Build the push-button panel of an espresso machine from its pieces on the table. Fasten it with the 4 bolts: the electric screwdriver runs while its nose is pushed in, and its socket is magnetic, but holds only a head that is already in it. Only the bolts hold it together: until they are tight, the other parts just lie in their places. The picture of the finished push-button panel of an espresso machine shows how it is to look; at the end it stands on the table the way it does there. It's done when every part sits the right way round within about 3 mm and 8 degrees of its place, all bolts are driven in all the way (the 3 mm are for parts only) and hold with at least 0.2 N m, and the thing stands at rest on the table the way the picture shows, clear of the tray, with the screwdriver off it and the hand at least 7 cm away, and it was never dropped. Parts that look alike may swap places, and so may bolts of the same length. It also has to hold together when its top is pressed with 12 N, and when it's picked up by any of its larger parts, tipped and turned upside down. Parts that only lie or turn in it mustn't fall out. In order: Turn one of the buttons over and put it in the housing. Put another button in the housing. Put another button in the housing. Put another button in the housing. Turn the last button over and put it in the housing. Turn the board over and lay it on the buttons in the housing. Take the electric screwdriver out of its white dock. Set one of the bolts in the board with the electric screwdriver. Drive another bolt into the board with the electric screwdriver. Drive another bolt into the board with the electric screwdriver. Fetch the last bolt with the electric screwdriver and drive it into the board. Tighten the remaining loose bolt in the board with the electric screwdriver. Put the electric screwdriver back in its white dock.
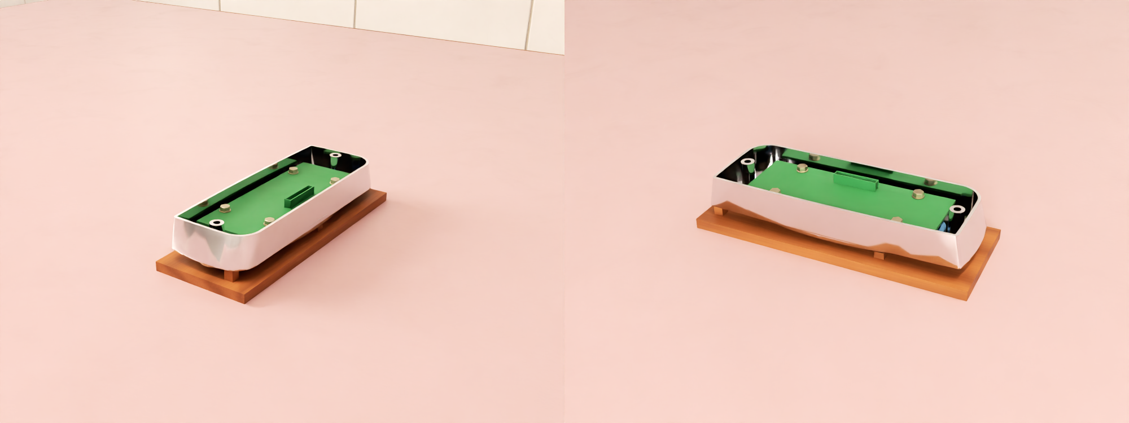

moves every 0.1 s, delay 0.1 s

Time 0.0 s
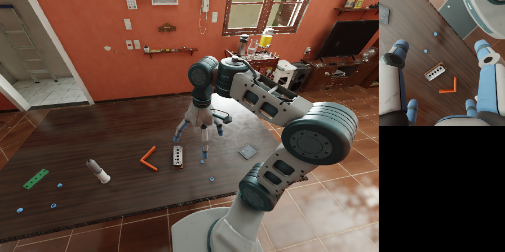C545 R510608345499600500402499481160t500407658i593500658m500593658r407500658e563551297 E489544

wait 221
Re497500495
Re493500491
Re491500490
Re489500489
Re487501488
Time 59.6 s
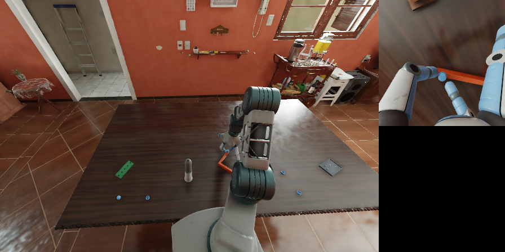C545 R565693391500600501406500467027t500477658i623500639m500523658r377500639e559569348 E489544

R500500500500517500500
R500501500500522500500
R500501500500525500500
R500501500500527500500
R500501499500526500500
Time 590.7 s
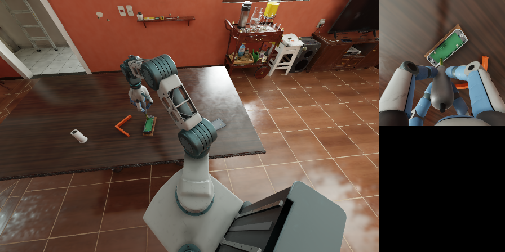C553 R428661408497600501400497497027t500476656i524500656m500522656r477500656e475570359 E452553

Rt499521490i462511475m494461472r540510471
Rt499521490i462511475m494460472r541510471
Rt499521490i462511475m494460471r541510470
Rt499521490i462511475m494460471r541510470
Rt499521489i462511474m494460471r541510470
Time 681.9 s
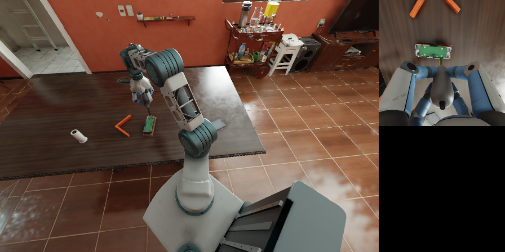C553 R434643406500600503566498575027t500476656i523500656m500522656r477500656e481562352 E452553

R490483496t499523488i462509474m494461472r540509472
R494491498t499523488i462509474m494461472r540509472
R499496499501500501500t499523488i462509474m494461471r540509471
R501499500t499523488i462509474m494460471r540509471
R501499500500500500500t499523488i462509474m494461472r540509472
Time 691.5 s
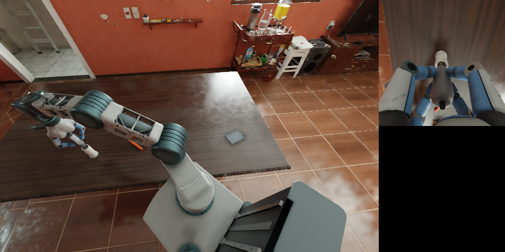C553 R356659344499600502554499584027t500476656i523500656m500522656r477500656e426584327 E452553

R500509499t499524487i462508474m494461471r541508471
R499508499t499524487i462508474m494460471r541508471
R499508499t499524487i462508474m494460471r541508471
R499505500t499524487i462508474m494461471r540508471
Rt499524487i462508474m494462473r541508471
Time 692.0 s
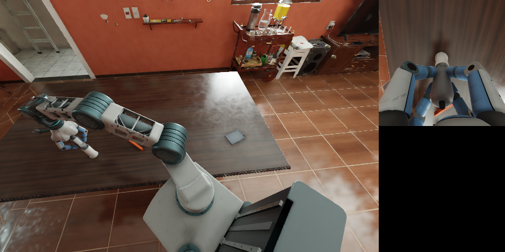C553 R356664344499600502554499584027t500476656i523500656m500522656r477500656e425585328 E452553

Rt499524487i462508474m494461472r541508471
Rt499524487i462508474m494461472r541508471
Rt499524487i462508474m494461472r540508471
R500501499t499522488i464504476m497464476r538504474
Rt499510496i483503492m497483491r518503491
Rt500499500i501500500m500501500r499500500
Rt500497500i503500500m500503500r497500500
Rt500496500i504500500m500504500r496500500
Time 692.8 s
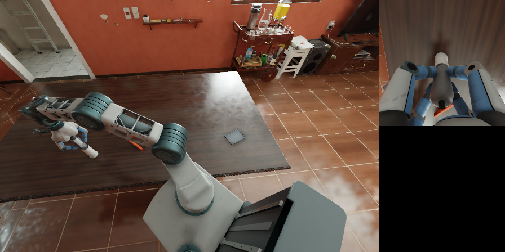C553 R355664344499600502554499584029t500475656i525500657m500523657r476500657e425585328 E452553

Rt500487500i513500500m500515500r486500500
Rt500475501i528500500m500531500r473500501
Rt500466501i535500500m500539499r465500500
Rt500470501i532500500m500533500r468500500
Rt500481500
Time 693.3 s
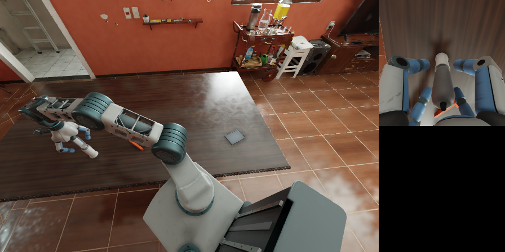C553 R355665344499600502554499584082t500449658i549500657m500550657r452500658e425585328 E452553

Rr489500500
Rm500503500
hold
R508498501
R519495504
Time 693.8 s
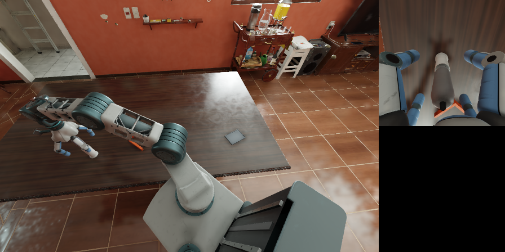C553 R355665344499600502554499584120t500431658i569500657m500569657r431500658e425585328 E452553

R527491506
R530490507
R531490506e529484507
R532490506
R529491506
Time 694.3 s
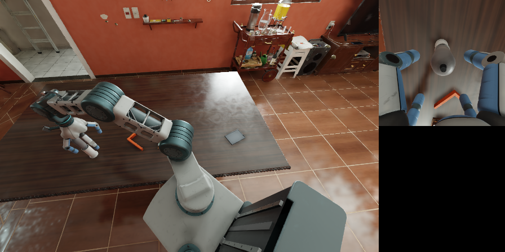C553 R369661347499600502554499584120t500431658i569500657m500569657r431500658e437577331 E452553

R524494505
R515497503
hold
hold
hold
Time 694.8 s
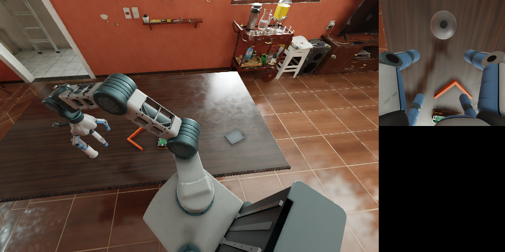C553 R379658349499600502554499584120t500431658i569500657m500569657r431500658e446572332 E452553

hold
hold
hold
hold
hold
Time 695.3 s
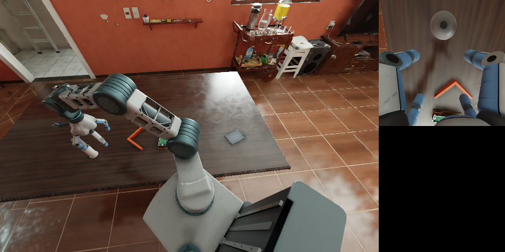C553 R379658349499600502554499584120t500431658i569500657m500569657r431500658e446572332 E452553

hold
hold
hold
hold
hold
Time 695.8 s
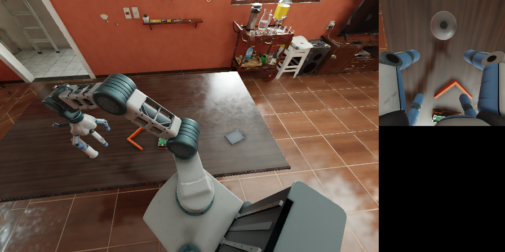C553 R379658349499600502554499584120t500431658i569500657m500569657r431500658e446572332 E452553

done
